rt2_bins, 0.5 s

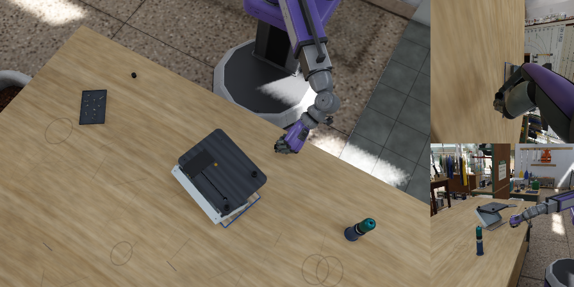R 591 304 53, 22 -62 -76, 94 34 -1, 0, tips 15 34 122, 16 64 122, 7 34 79, -8 30 71, -18 31 64. Base. Camera 1144 405 1300, -33 -22 -92, -52 85 -2

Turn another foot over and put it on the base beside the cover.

0 149 97 165 194 151 134 255 128 128 128 128 128 128 128 128 128 128 128 128 128 128 128 128 128 128
